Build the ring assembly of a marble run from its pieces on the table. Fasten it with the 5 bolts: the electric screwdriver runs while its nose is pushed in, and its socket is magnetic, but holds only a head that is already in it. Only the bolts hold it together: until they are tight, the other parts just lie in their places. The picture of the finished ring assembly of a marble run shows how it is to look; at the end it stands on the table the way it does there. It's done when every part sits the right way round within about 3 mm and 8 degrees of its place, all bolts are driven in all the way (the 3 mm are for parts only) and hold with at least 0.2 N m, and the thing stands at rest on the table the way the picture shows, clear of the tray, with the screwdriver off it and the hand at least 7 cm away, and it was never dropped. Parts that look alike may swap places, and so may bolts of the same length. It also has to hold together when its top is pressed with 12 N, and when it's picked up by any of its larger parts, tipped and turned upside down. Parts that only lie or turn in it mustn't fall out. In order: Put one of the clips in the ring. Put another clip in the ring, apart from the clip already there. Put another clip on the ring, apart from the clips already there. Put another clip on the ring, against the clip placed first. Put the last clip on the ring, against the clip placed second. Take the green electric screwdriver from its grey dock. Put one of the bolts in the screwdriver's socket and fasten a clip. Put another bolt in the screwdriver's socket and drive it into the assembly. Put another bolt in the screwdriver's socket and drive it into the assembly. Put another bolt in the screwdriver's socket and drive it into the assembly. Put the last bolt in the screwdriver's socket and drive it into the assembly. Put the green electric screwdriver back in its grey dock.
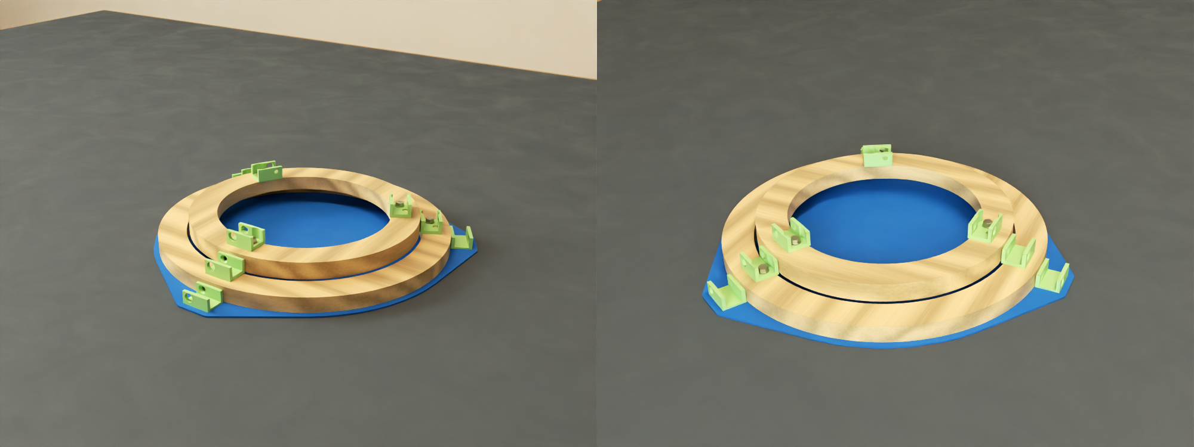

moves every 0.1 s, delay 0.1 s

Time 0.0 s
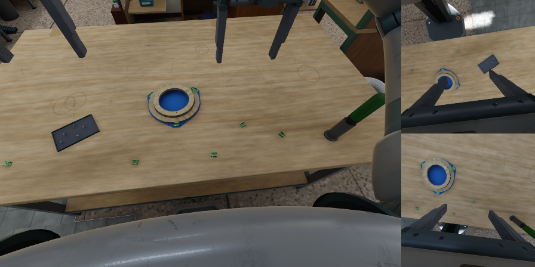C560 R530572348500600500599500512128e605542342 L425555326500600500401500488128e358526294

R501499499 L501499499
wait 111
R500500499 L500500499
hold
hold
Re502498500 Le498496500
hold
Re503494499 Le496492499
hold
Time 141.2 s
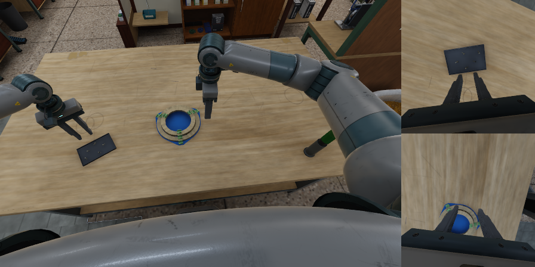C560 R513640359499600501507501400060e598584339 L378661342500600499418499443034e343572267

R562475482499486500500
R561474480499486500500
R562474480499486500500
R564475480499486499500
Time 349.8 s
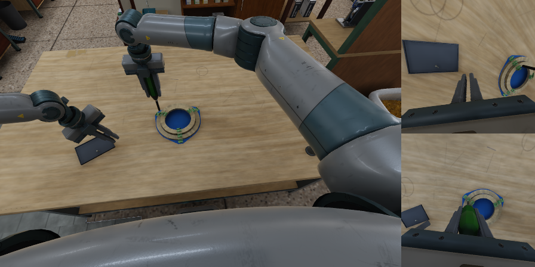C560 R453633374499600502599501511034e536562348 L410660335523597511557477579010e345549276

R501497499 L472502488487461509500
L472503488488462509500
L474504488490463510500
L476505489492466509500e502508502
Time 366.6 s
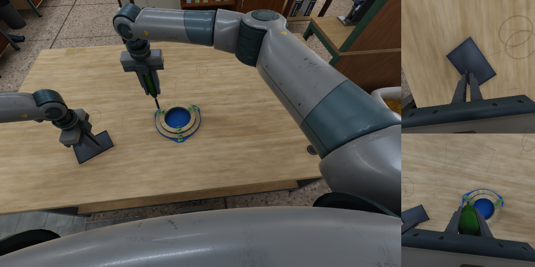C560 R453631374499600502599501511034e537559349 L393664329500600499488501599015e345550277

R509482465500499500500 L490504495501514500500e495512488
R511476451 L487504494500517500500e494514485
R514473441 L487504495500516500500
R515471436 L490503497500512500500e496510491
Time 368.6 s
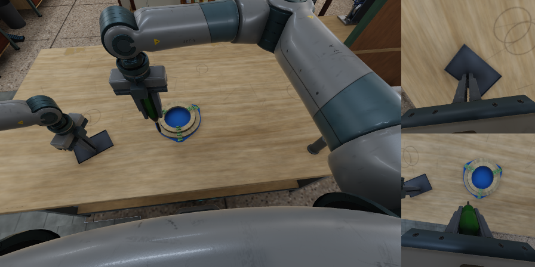C560 R463615334499600502599501512034e547552351 L387668328500600500511500599006e343555272

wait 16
L501497499
L501495499500498500500
L501493499500493500500
L500492499500485500500
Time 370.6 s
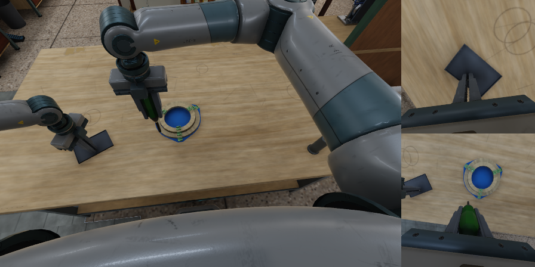C560 R463615334499600502599501512034e547552351 L388668328500600500510500599006e343555271

L499493499500477500500
L499494499500469500500
L499496499500464500500
L498498498500464500500e500501499
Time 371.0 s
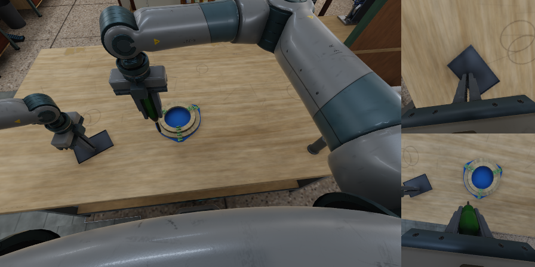C560 R463615334499600502599501512034e547552351 L387666328500600500483500599006e342555270

L498500498500468500500
L498503498500475500500
L499505498500484500500
L500506499500491500500
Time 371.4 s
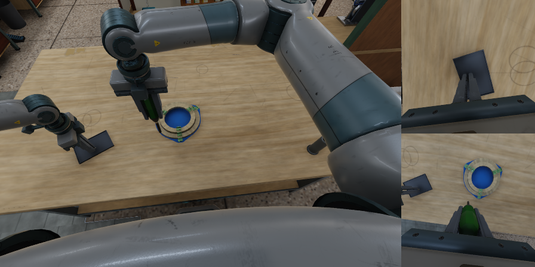C560 R463616334499600502599501512034e547552351 L386668327500600500450500587006e342557269

L501504499
L502502499
hold
L502499499500500500515
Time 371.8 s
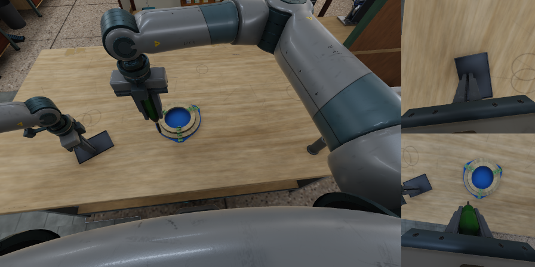C560 R463616334499600502599501512034e547552351 L386669327500600500446500584006e342558269

L501499499500500500506
hold
hold
L501498499
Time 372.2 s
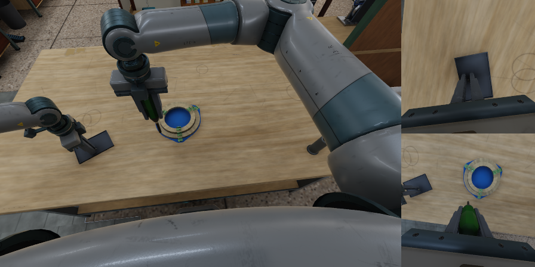C560 R463616334499600502599501512034e547552351 L386669327500600500446500584012e342558269

L501497499
L501494499
L501491499
L501490499
L502490499500502501500
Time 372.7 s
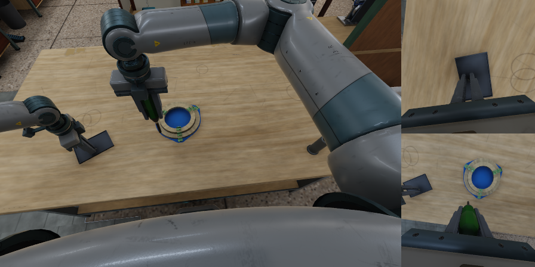C560 R463616334499600502599501512034e547552351 L386667327500600500446500584012e342557269

L505492501500506501504
L510493505500513500500
L513494507500518500497
L514495507500518500500e506497515
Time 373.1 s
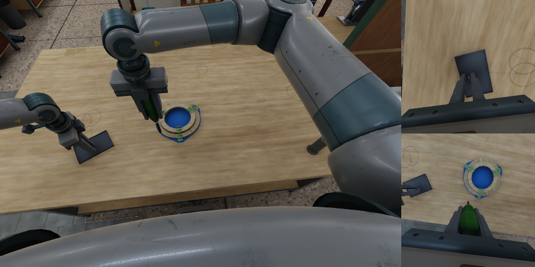C560 R463616334499600502599501512034e547552351 L388665328500600500456500590014e343556270

L511497505500514500500
hold
L503499501
L502499500501501500500
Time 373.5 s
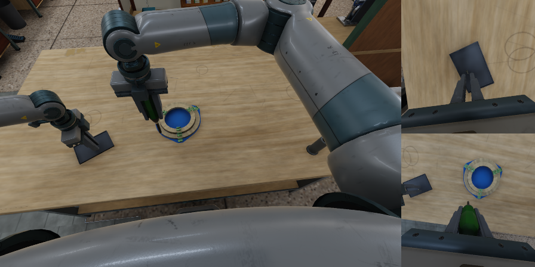C560 R463617334499600502599501512034e547553351 L391666330500600499467501594013e344556273

hold
hold
hold
hold
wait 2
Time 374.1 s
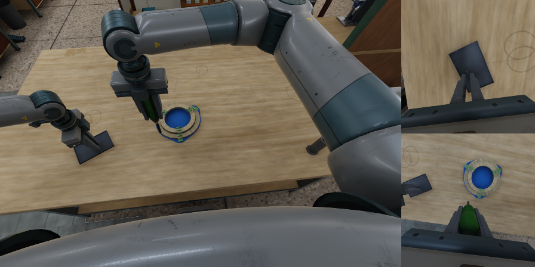C560 R463617334499600502599501512034e547553351 L391666330500600500467500594013e344556273

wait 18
L501499499500500500503
L500501498500499500500
L500503498499497500495
L500505498499496501500
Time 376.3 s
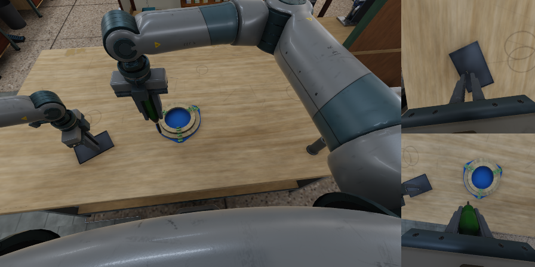C560 R463617334499600502599501512034e547553351 L391666330500600500466500594014e344557273

L501505498500496501500
L501504499
L501504499
L501503499
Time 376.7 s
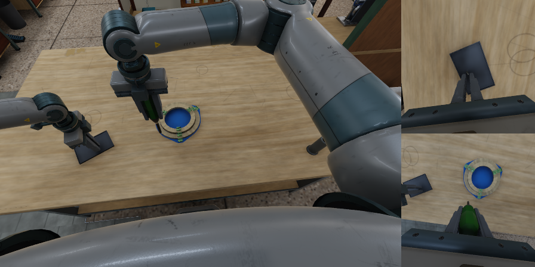C560 R463617334499600502599501512034e547553351 L391668330499600500463500593011e344558274

L501503498
L501502498
L501502498
hold
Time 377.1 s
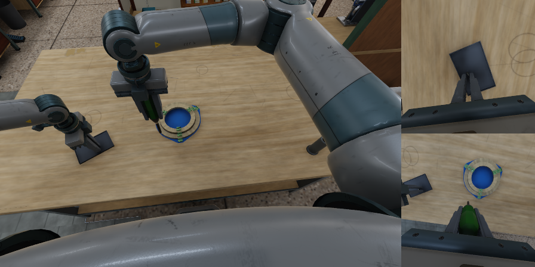C560 R463617334499600502599501512034e547553351 L391669329499600500463500593011e344558274

L502501499
L502500499500500500503
hold
L501499499500500500495
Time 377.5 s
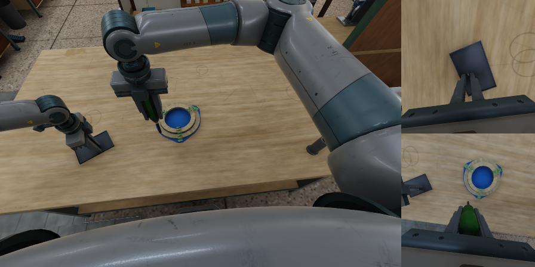C560 R463617334499600502599501512034e547553351 L391670329499600500463500593014e344559274

hold
hold
hold
hold
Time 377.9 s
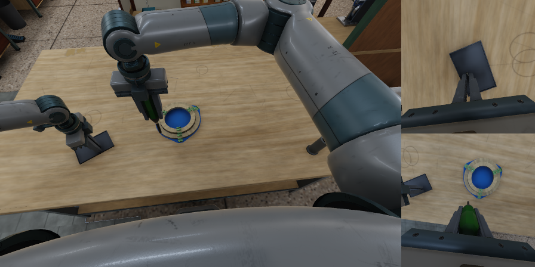C560 R463617334499600502599501512034e547553351 L391670329499600500463500593008e344559274

hold
L501498499500500500492
hold
hold
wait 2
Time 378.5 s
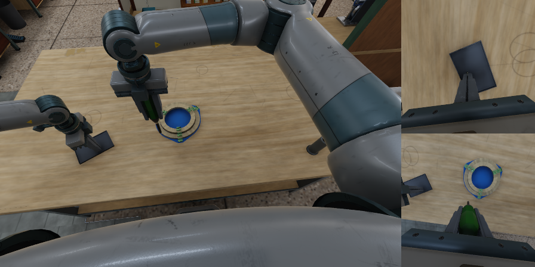C560 R463617334499600502599501512034e547553351 L391670329500600500463500593002e344559274

hold
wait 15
L501496499
L501492499
L503487500500502499500
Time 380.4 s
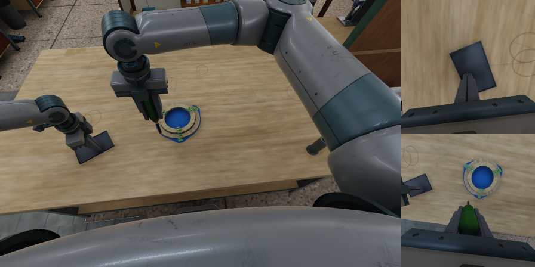C560 R463617334499600502599501512034e547553351 L391669329500600500463500593002e344558274

L505484500500505498500
L509482500501511495500
L513483500502518493500
L517487500503525489500
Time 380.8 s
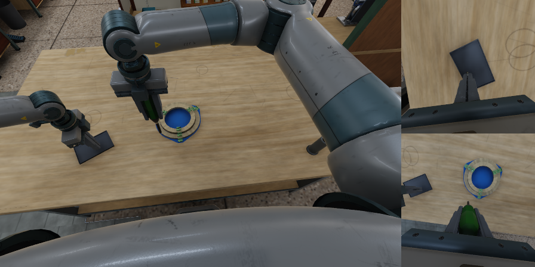C560 R463617334499600502599501512034e547553351 L393664330504600500473501596002e343556271

L520491500505531487500e497497493
L523494501507535485500
L525495501509537485500
L526496501511537485500
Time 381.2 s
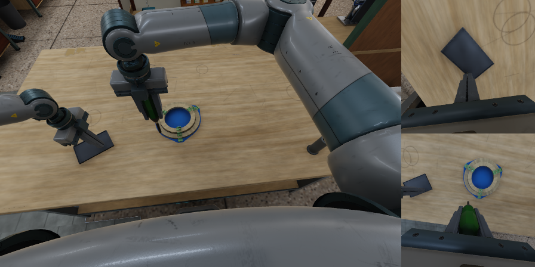C560 R463616334499600502599501512034e547552351 L401661330522597502516494599002e342555269

L527496501513537485500
L527495501515537485500
L526494501516537485500
L526494500518536485500
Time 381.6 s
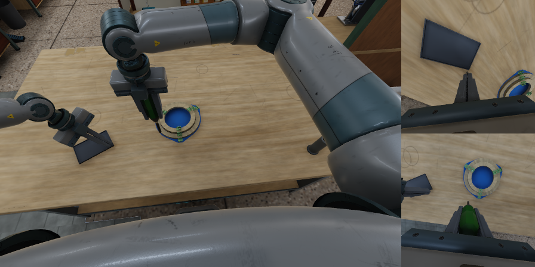C560 R463616334499600502599501512034e547552351 L410660331540592504552474581002e341558266

L526494501520535485500
L526495501522533485500e500511496
L526495501523533486500
L527495501525532486500
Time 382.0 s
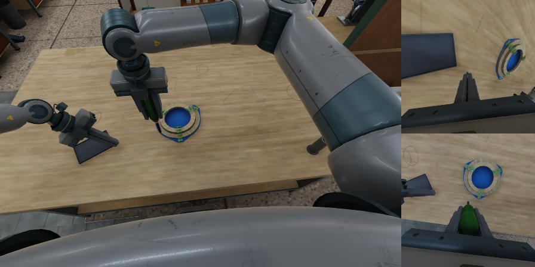C560 R463616334499600502599501512034e547552351 L417659331555583506570450552002e341562264

L527494501526531486500
L526494501528529486500
L525493500529528486500
L524493499530527487500
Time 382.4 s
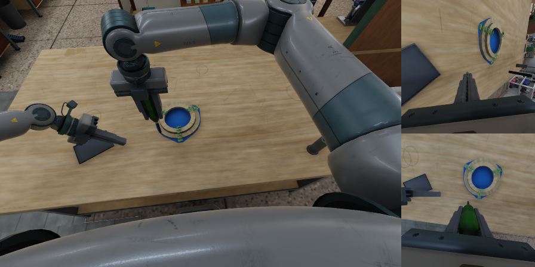C560 R463616334499600502599501512034e547552351 L426658332570571508571430509002e341568262

L525493500532526487500
L525493500533524487500
L525493501534523487500
L524493500535521487500
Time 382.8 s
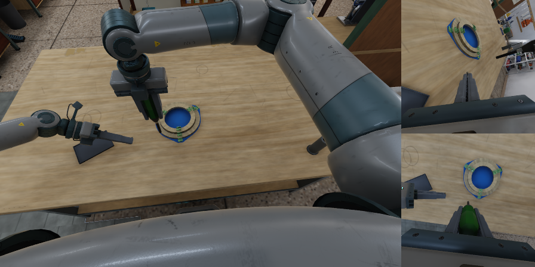C560 R463616334499600502599501512034e547552351 L434656332582557509556426463002e342576261

L523493500536519487500
L524493499537518487500
L523493499538516488500
L524492499538514488500
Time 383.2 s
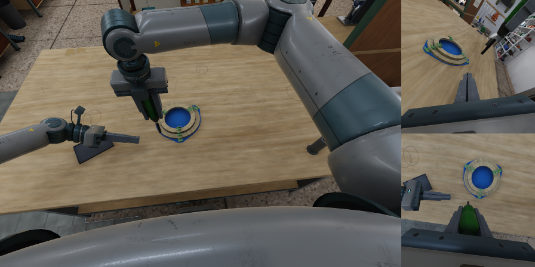C560 R463616334499600502599501512034e547552351 L442653332592538510531446421002e345587259

L523492499539512488500
L524492500538511488500e517535497
L526493500536509489500
L527493501530506491500
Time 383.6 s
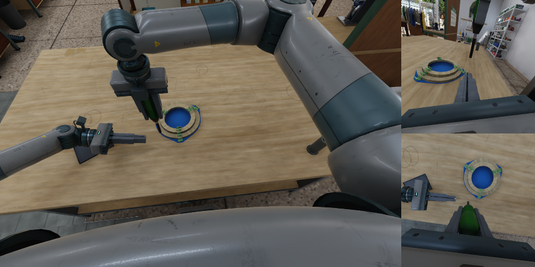C560 R463617334499600502599501512034e547553351 L449652332597522511516477404002e350598257

L527493501524504493500
L525494501516502495500
L522495501510501497500
L517495501
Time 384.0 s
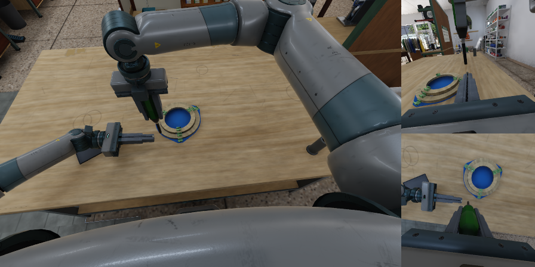C560 R463617334499600502599501512034e547553351 L457650333599513511512498401002e355606257

L512496500
hold
hold
hold
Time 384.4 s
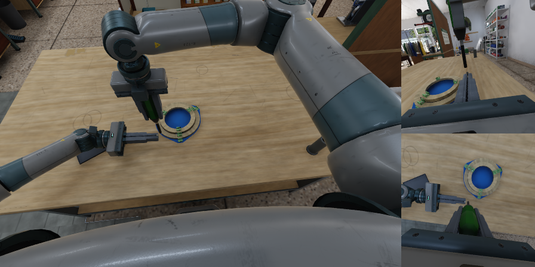C560 R463617334499600502599501512034e546553351 L460650333599512512512499401002e355607257

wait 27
R500498498
R497498497
R494499496
R492501496
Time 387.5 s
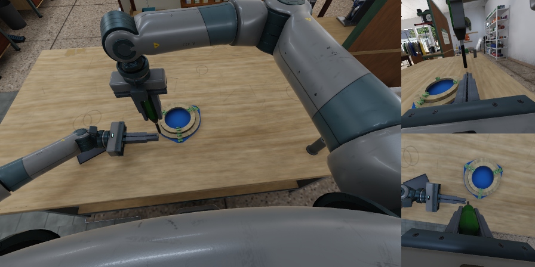C560 R462617334499600502599501512034e545553351 L460650333599512512512499401002e355607257

R492502496
R495502497
hold
R500500499
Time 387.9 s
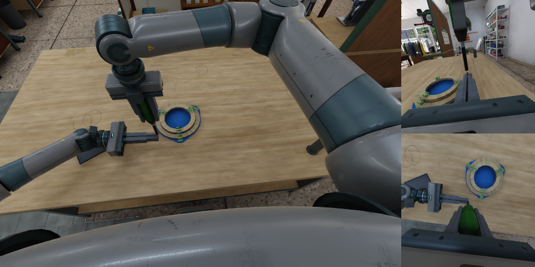C560 R460618333499600502599501512034e543554351 L460650333599512512512499401002e355607258

R501500499
R501501499
R501501499
R501501498
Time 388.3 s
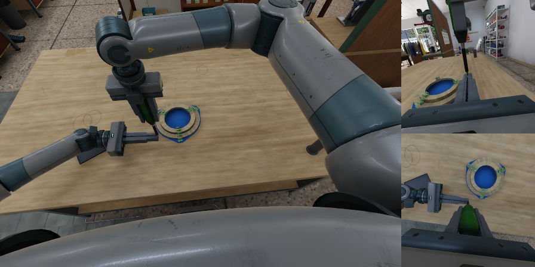C560 R460619333499600502599501512034e543554351 L460650333599512512512499401002e355607258

R501501498
R501501499
hold
R501500499
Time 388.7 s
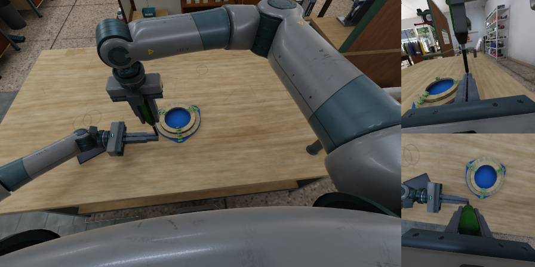C560 R460620333499600502599501512034e543555351 L460650333599513512512499401002e355607257

hold
R502500499
R502501500
R501502501
hold
R501502500
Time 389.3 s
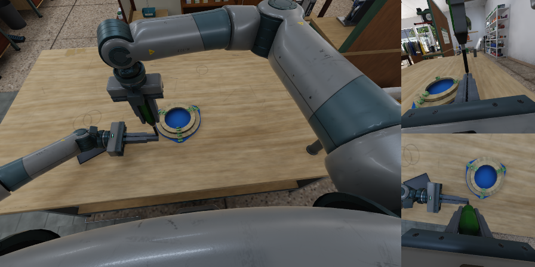C560 R460620333499600502599501512034e543555351 L460650334598513512512499401002e355607258

R501503498
R502503498
hold
R502502499
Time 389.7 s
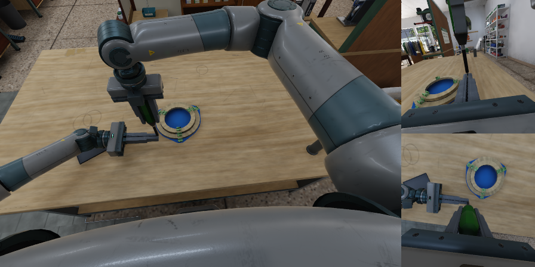C560 R460621333499600502599501512034e543555351 L460650333598513512512499401001e355607258

R502502499
R502503499
hold
hold
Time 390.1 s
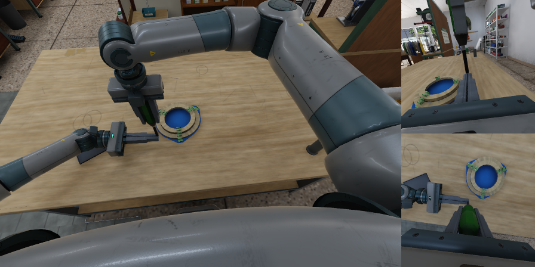C560 R460621333498600502599501512034e543556351 L460650333598513512512499401001e355607258

R501502499
hold
R501501499
R501499499
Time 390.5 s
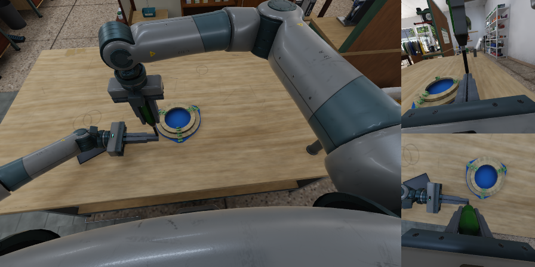C560 R460621333499600502599501512034e543555351 L460650333598513512512499401001e355607258

R501497500
hold
hold
hold
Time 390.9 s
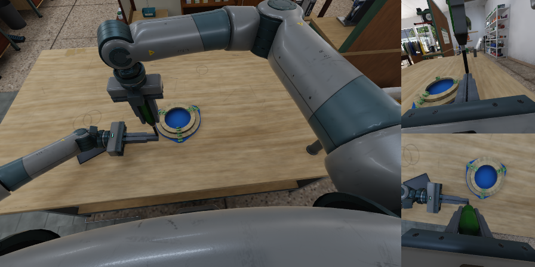C560 R459620333499600502599501512034e543555351 L460650334598513512512499401001e355607258

hold
hold
hold
hold
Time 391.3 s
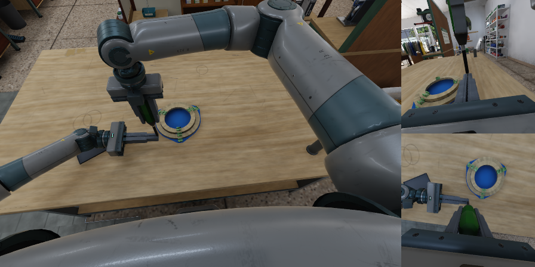C560 R459620333499600502599501512034e543555351 L460650333598513512512499401002e355607258

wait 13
R502499499
R502498498
R502499497
R501501497
R501503498 L501498499
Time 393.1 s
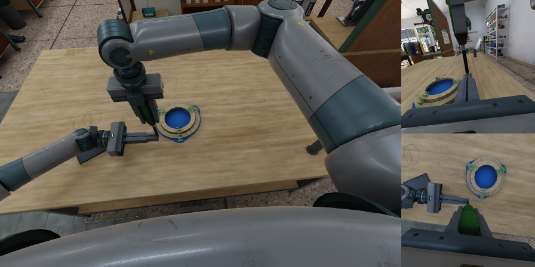C560 R460620333499600502599501511034e543555351 L460650333599513512512499401002e355607258

R502503498
R502503498
hold
R501502498
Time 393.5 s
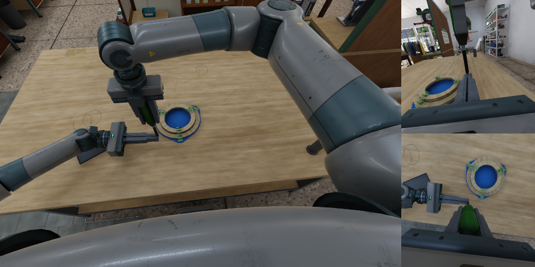C560 R460621333499600503599501512034e543555351 L460650333598513511512499401002e355607258

R501502499
hold
hold
hold
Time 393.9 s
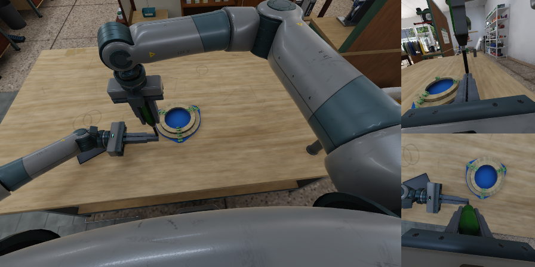C560 R460621333499600503599501512034e543555351 L460650333598513512512499401002e355607258

hold
hold
hold
R502501498
R502499498
R502498498
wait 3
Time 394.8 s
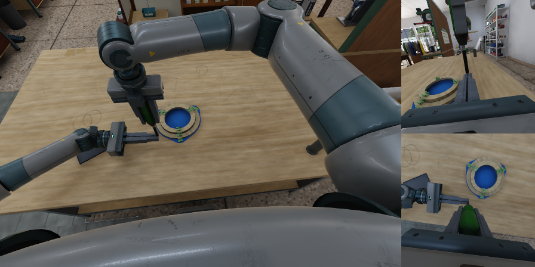C560 R460620333499600503599501512034e543555351 L460650333598513512512499401002e355607258

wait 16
R501499498
R502498498
R502495498
R503492499
R506490500
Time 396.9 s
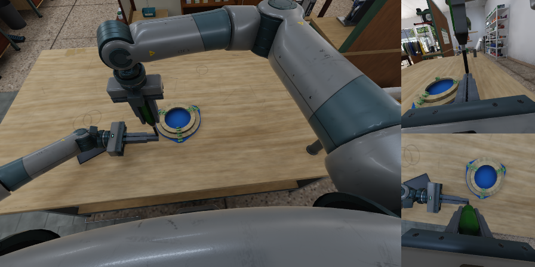C560 R460620332499600503599501512034e543554351 L460649333599513511512500401002e355607258

R508488501
R508490501
R507492501
R505495501500500499500
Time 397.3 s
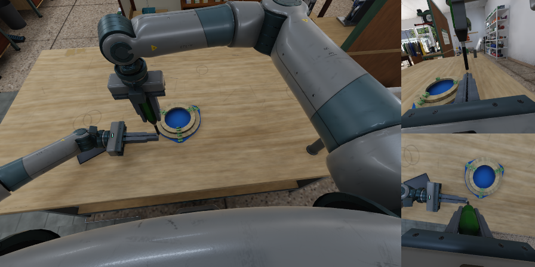C560 R462617333499600502599501512034e545553351 L460649333599512512512499401002e355607257

hold
hold
hold
hold
